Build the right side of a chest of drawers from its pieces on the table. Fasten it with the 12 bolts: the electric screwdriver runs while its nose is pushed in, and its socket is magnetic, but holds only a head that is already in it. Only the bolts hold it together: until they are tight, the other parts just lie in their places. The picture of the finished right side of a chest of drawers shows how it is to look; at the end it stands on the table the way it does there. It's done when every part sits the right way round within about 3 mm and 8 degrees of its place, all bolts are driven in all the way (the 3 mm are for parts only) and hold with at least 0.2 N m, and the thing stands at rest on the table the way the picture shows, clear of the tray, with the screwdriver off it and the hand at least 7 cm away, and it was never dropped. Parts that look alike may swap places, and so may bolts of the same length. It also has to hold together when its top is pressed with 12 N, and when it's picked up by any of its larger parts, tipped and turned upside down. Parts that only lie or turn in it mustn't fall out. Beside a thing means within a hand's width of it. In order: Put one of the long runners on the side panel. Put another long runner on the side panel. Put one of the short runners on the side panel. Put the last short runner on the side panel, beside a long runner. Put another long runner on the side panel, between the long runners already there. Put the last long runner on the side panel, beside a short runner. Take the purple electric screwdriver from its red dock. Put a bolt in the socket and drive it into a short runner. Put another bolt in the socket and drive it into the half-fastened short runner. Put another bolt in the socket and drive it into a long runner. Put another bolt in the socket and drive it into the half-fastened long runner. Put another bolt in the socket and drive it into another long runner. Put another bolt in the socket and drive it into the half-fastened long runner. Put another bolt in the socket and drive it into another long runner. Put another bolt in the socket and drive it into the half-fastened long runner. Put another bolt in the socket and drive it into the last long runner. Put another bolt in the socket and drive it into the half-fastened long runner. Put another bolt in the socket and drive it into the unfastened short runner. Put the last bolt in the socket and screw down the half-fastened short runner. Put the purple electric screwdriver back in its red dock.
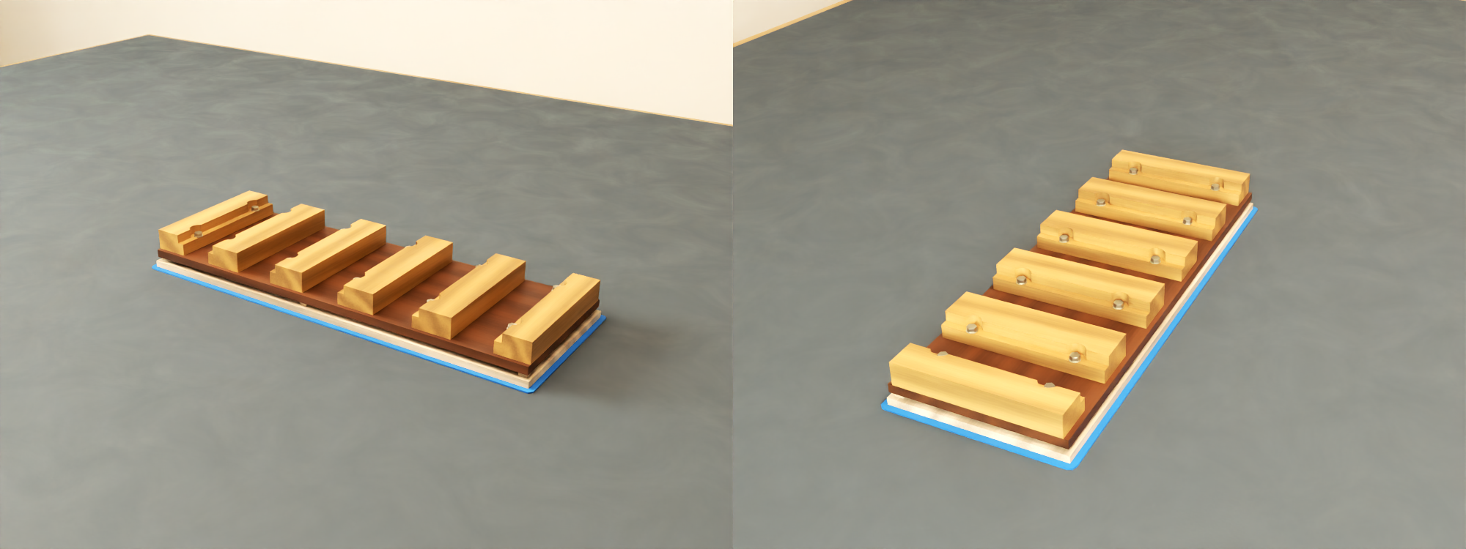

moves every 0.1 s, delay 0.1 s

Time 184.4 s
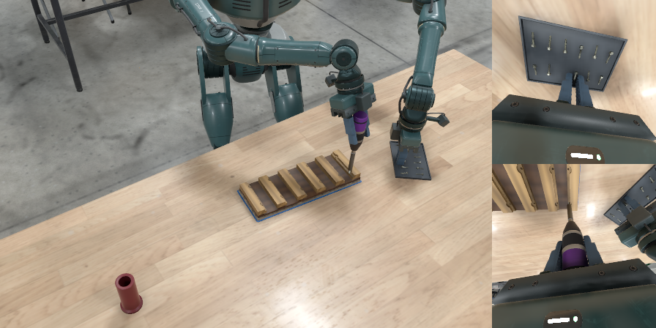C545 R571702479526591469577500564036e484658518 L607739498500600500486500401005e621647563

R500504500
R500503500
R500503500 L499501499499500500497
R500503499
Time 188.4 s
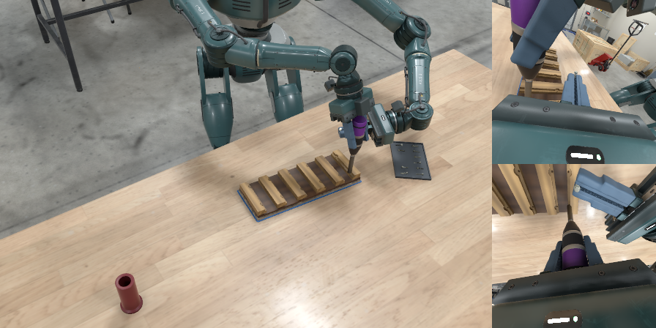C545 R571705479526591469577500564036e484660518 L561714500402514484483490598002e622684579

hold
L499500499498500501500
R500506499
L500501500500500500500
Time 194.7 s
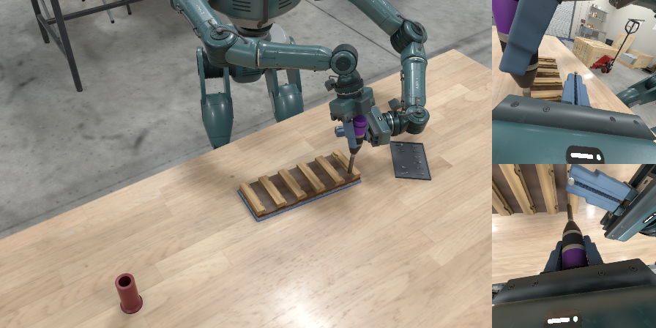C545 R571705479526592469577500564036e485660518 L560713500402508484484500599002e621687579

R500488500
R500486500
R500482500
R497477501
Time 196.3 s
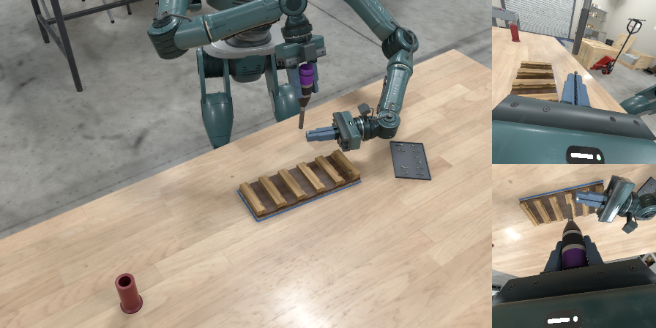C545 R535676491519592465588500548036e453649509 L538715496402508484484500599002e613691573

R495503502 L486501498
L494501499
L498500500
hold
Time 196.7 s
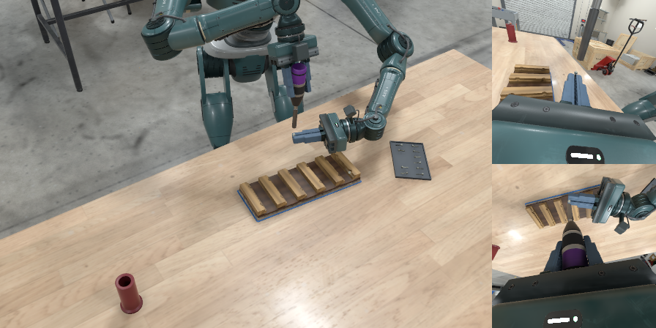C545 R532677492519592465589500546036e450650509 L531716495402508484484500599002e610692571

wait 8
R500501500
R500507500
R500513500
R500513500
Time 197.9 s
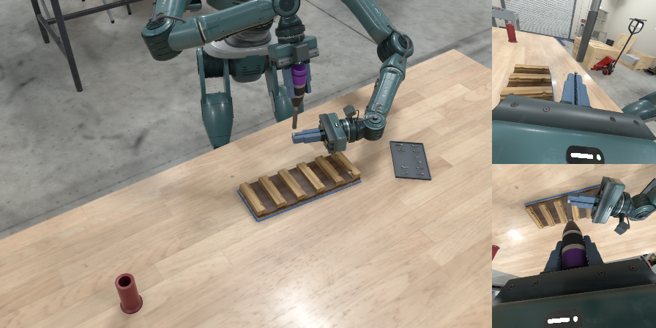C545 R532678492519592465589500546036e450651509 L531716495402508484484500599002e610692571

R500509500
R500505501
R500504501
R500504501
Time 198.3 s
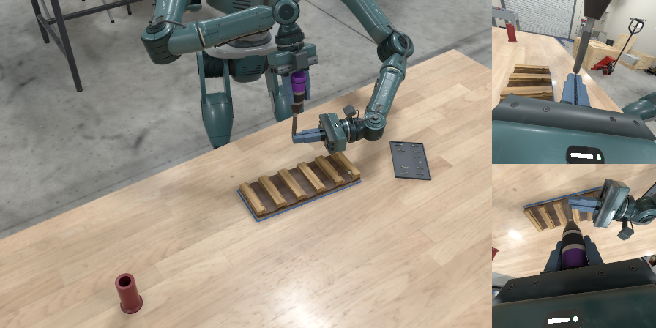C545 R532682492519592464589500546036e449653509 L531716495402508484484500599002e610692571

R500505500
R500505500
R499505500
R499505500
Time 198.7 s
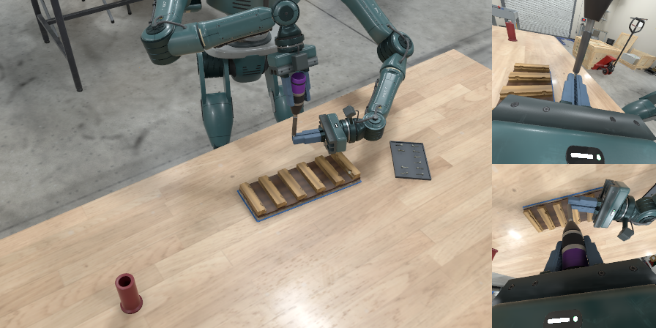C545 R532683492519592464589500546036e449653509 L531716495402509484484500599003e610692571

hold
R499504500
hold
hold
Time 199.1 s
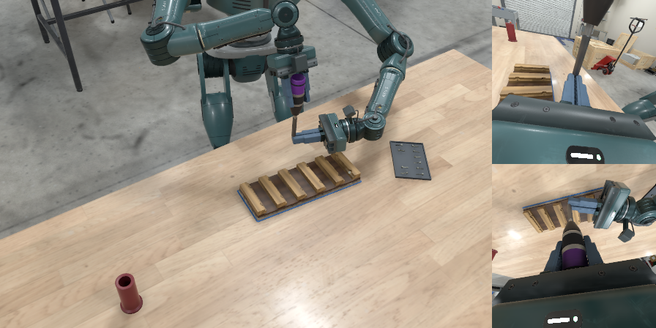C545 R532684492519591464589499546036e449654509 L531716495402509484484500599002e610692571

R500502500
R500501500
R500499500
R500498501
R499498501
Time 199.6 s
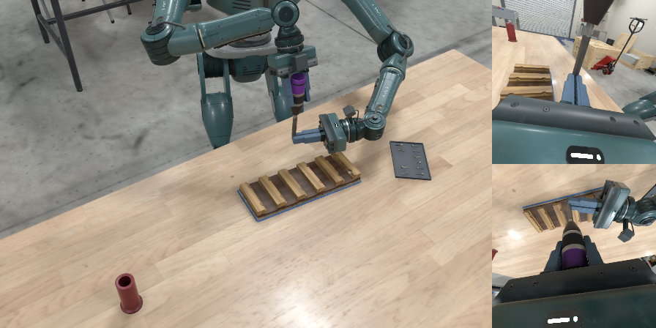C545 R532684492519591464589500546036e449653509 L531716495402509484484500599002e610692571

hold
R500500500501500501500
R500500500
hold
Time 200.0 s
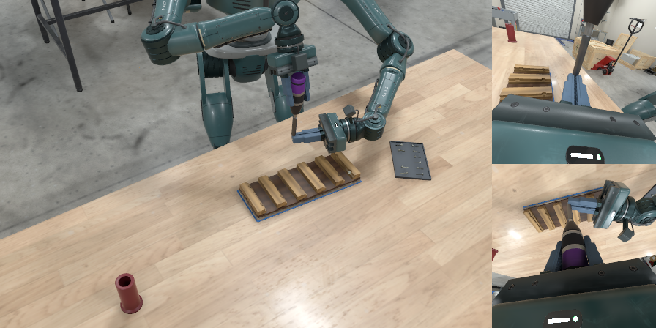C545 R532683492519592465589500546036e449653509 L530716495402508484484500599002e610692571

hold
hold
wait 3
L500500500500500500514
L500500500500500500510
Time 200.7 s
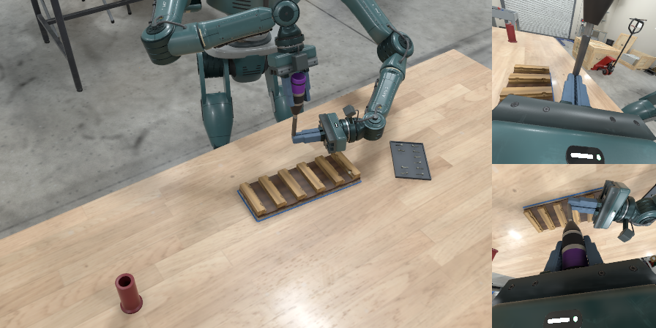C545 R532683492519592465589500546036e449653509 L531716495402508484484500599004e610692571

hold
L500500501
R500498500 L501500501
R500495500 L504500501
R501492500 L508500501500500499500
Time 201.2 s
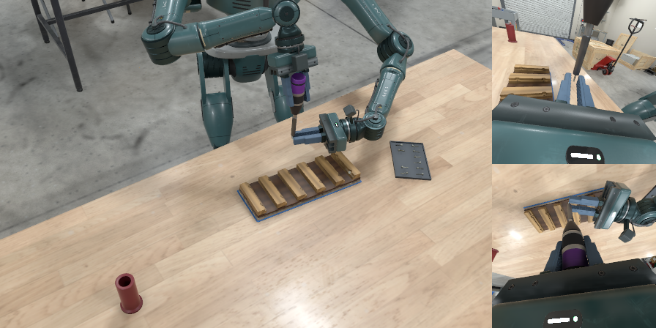C545 R532683492518592465589500546036e449653509 L531716495402508484484500599012e610692571

R507491502499499499500 L517501501500500496505e512490502
R515493503499497499500 L526502501500500491500
R526500503498494499500 L538505501501500484500
R535508503498492498500 L546508500501501477497
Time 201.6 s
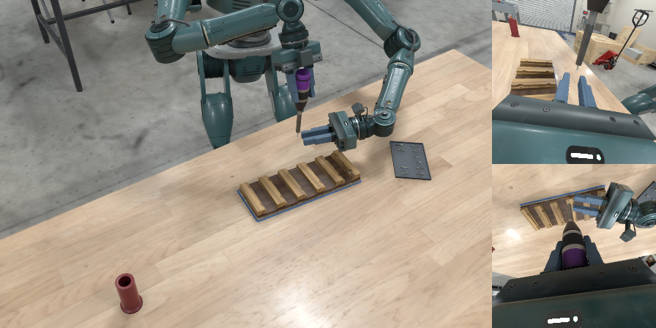C545 R536681492520591465587500549036e452652509 L539716496403517484484502599017e615689572

R543517505497490498500 L552510498502501471500
R545522505497490498500 L555510497502502468500
R541524506497491498500 L557509497502502467500
R532522505497492498500e521515506 L558508498503502466500
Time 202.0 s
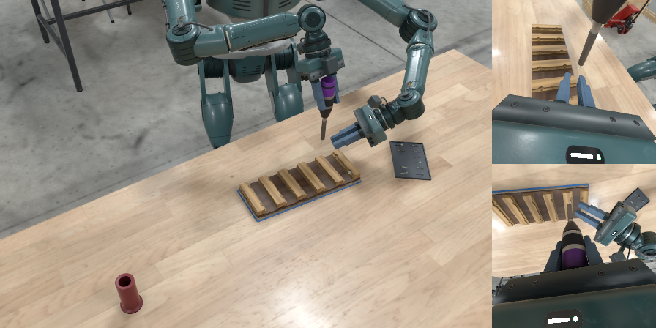C545 R554688494527589464580500560036e464654510 L561720495418555487487505599014e623675573

R521520504498494498500 L559507498503502466500
R512517503 L560506497503502466500
R505513501 L562507497503503466500
R502508501500499500500 L561507497503503467500
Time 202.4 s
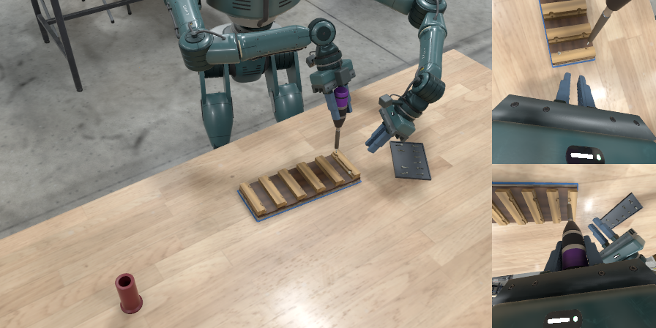C545 R562697496531588464576500565036e470659512 L586723494453588491492506600014e626662571

L555509497504503470500
L546510497504503474500e493487488
Re500500500 L533511498503502480500
L522510499501501487500e495498494
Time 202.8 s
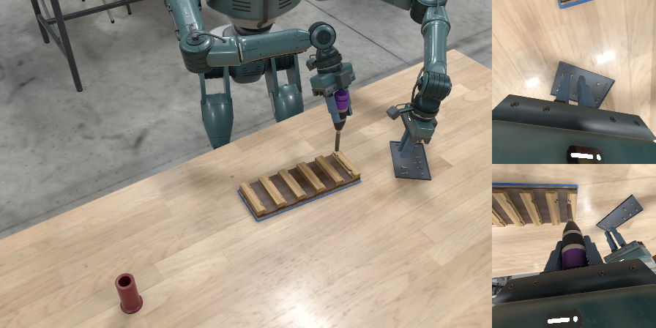C545 R562699496531588464575500566036e470661513 L608727493491600497498502600014e624655566

L511509499500501494500
L503511501
L500505499500500499500
L499501500
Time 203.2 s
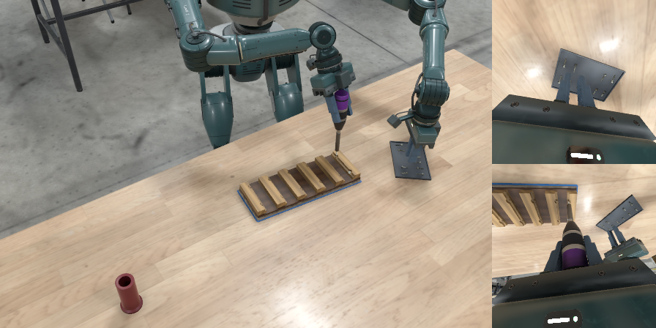C545 R562698496531588465575500566036e470660513 L613730493499600498499502600014e622655564

hold
hold
hold
hold
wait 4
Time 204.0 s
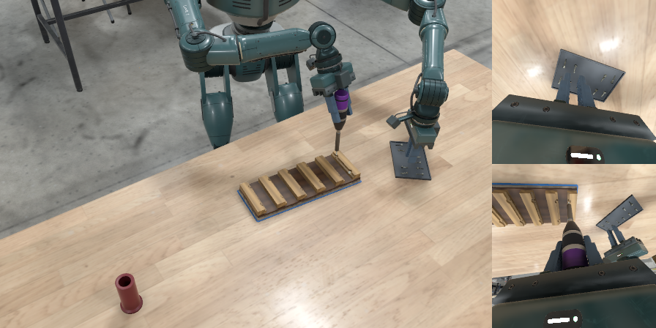C545 R562698496531588465575500566036e470660513 L612730493500600498499502600014e622655564

hold
hold
hold
hold
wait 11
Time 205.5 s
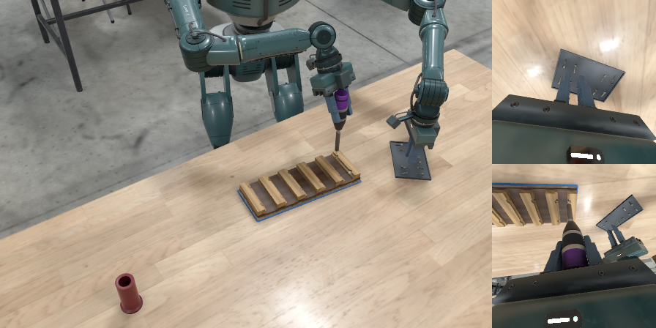C545 R562698496531588465575500566036e470660513 L612730493500600498499502600014e622655564

hold
hold
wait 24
R500501500 L500502500500500500497
R499504500 L500508500500500500509
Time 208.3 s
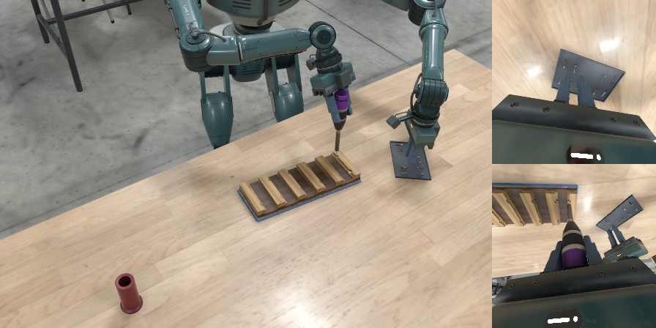C545 R562698496531588465575500566036e470660513 L612730493500600498499502600014e622655564

R499506501 L500515500500499500500
R500505500 L500518500500499500497
R500503500 L500517500
L500513501
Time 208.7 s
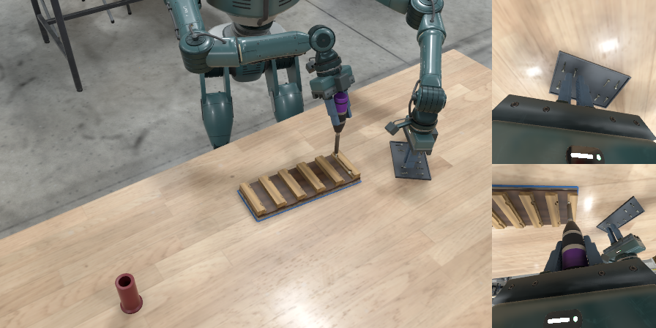C545 R562700496531588464575500566036e470661513 L613736493500600498498502600010e621658563

R499500501 L499507501
R499500501
R499500501 L500501500
R499500501
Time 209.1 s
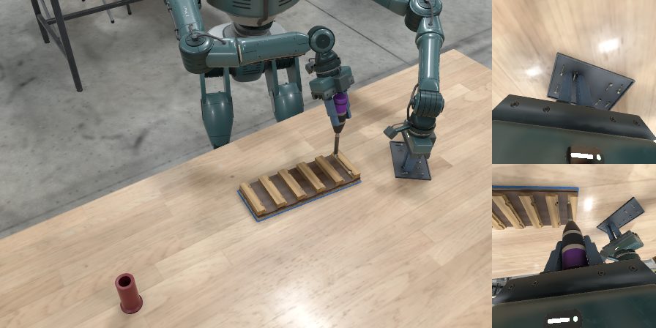C545 R562701496531588464575500566036e470661513 L612739493500600498498502600010e620659563

R500500500501500501500
R502500497503500503500
R504499495504500504500
R505499495504500504500
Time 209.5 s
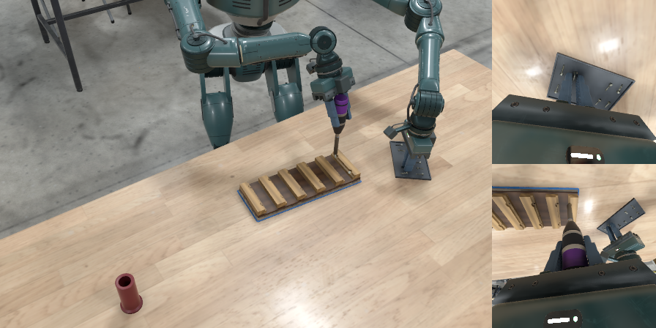C545 R563701495529590467575500566036e471661513 L612739493500600498498502600010e620659563

R504500497504500503500
hold
R500499499
hold
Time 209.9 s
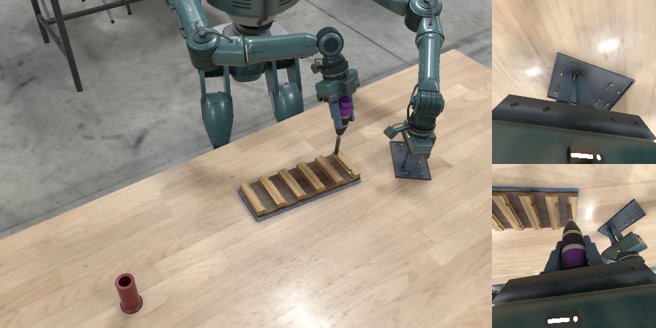C545 R564702494526592471575500566036e474660514 L612739493500600498498502600010e620659563

hold
hold
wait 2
R500500501 L500501500500500500497
R500502500
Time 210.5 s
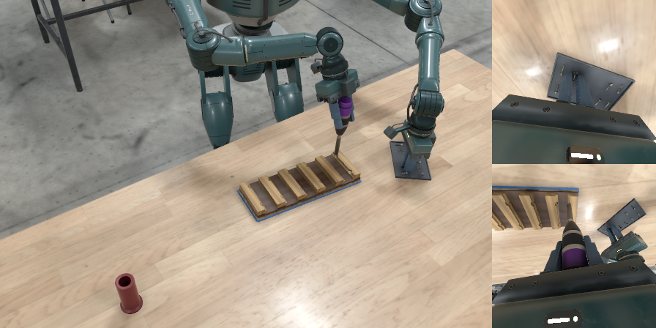C545 R564702494526592470575500566036e474660514 L612739493500600498498502600010e620659563

R500503500
R500503500 L500501499500500500497
R500503500
R500504500
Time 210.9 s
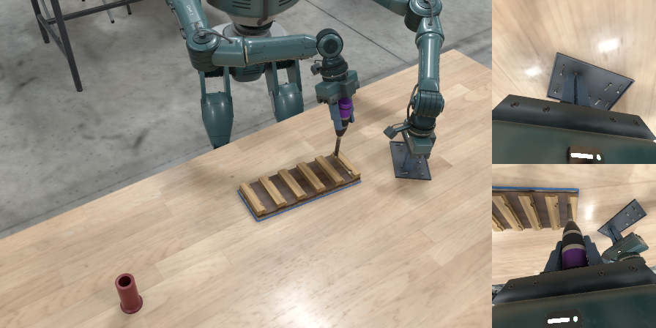C545 R564703494526592470575500566036e474661514 L612739493500600499498501600002e620659563

R500504500
R500504500
R499506500 L500501500500500500509
R499507500
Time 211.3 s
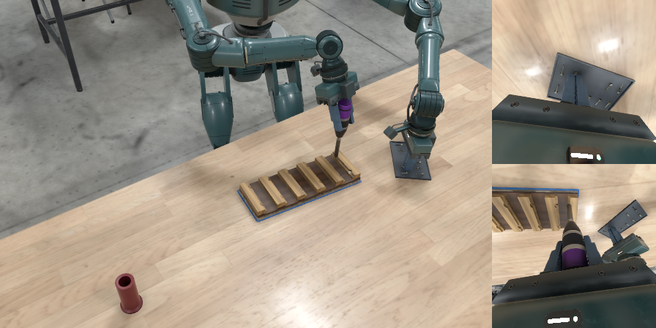C545 R564704494526592470575500566036e474661514 L612739493500600498498502600002e620660563

R499507500
R500506500
R500506500
hold
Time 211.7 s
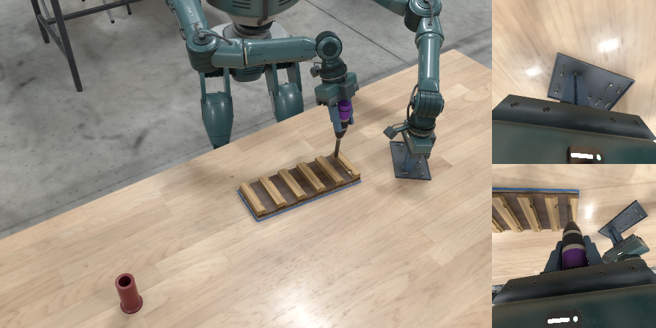C545 R564704494527592470575500566036e474661514 L612739493500600498498502600002e620660563

L500500500
L500497500
L500492499
R499506500 L500485499
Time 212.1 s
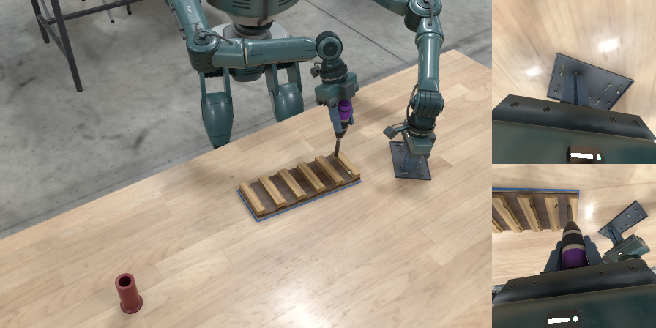C545 R564704494526592470575500566036e474661514 L612738493500600499498501600002e620659563

L500481499
L501481499
R500506500 L501485499
L500490500
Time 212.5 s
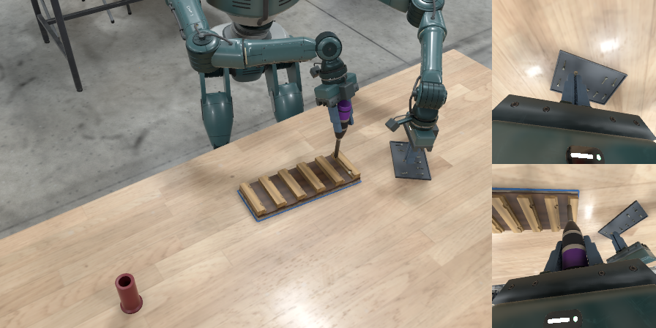C545 R564705494527592470575500566036e474662514 L612731493500600498498502600002e622656564

L500495500
hold
hold
R500506500
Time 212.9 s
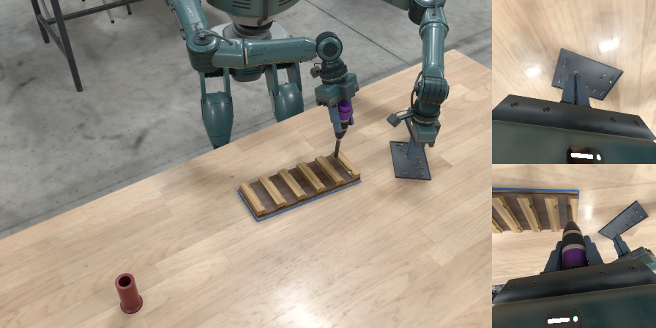C545 R564705494526592470575500566036e474662514 L612729493500600498498502600002e622655564

hold
hold
hold
R499506500
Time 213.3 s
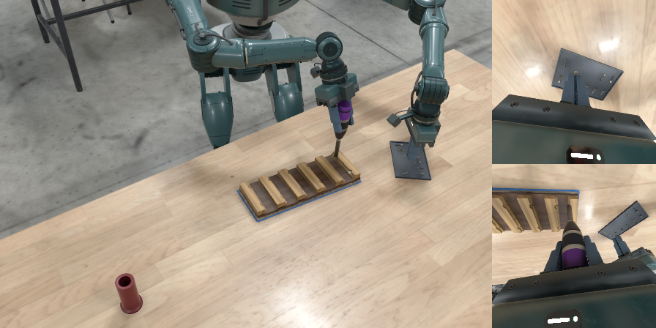C545 R564705494526592470575500566036e474662514 L612729493500600498498502600002e622655564

hold
hold
R500506500
hold
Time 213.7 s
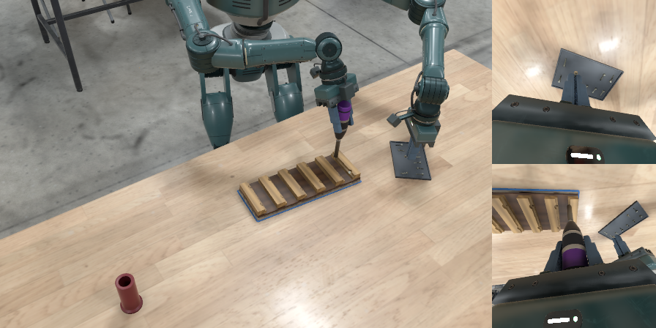C545 R564705494527592470575500566036e474662514 L612729493500600498498502600002e622655564

R499506500
R500506500
hold
R500506499
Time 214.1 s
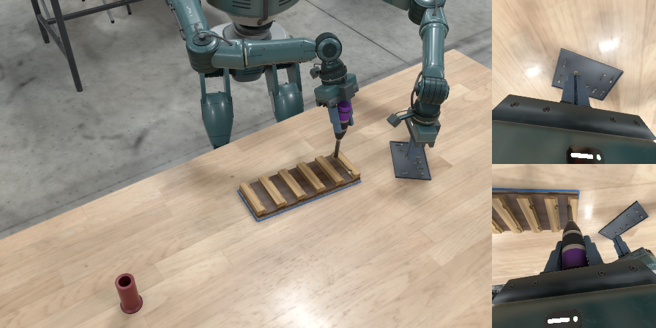C545 R564705494527592470575500566036e474662514 L612729493500600498498502600002e622655564

R500506500
R500506500
R500506500
hold
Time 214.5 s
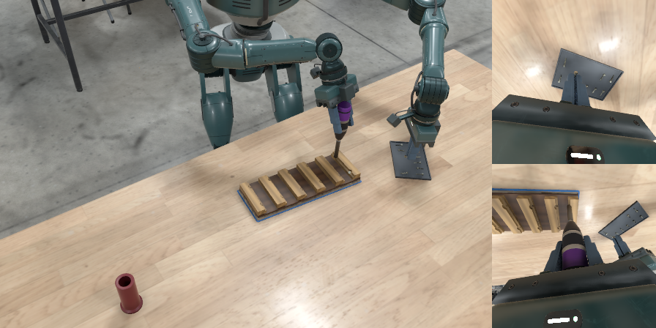C545 R564705494527592470575500566036e474662514 L612729493500600498498502600002e622655564

hold
hold
hold
hold
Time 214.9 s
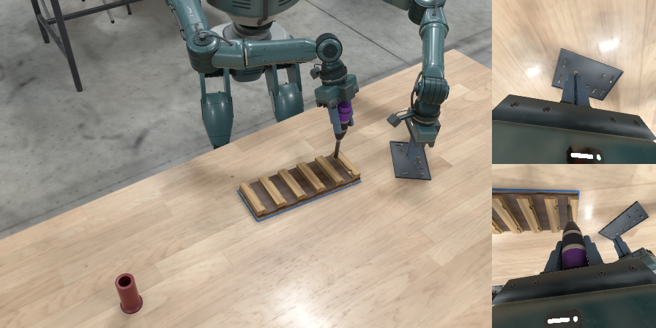C545 R564706494527592470575500566036e474662514 L612729493500600498498502600002e622655564

hold
hold
R500506500
hold
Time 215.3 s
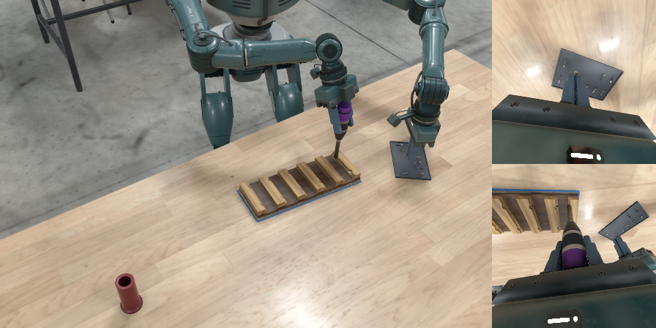C545 R564706494527592470575500566036e474662514 L612729493500600498498502600002e622655564

hold
hold
hold
R500506500
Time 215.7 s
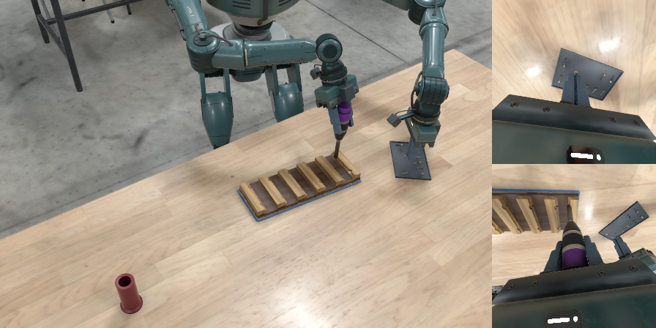C545 R564706494526592470575500566036e474662514 L612729493500600498498502600002e622655564

R499506500
hold
hold
hold
